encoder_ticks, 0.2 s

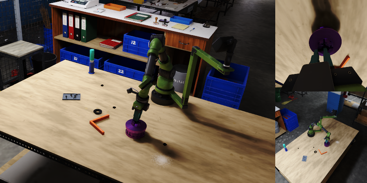R joints -31 32 22 95 -42 71 -89, 317 297 95, 5 -15 -99, 76 65 -6, 18. Camera 853 1462 948, -36 -80 -47, -93 36 10
1695,2413,2296,3134,1567,2860,1041,18

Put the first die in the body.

1701,2406,2300,3148,1575,2836,1050,11
